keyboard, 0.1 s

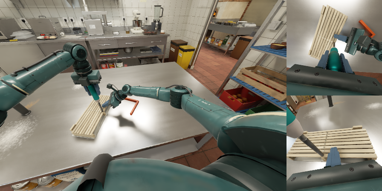R -262 477 432, -83 56 -7, -9 0 100, 0. L -262 331 389, 0 100 1, 100 0 9, 35. Base. Head -21 42. Camera 534, 0 67 74, 100 0 0

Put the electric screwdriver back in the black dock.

L> r4 x35
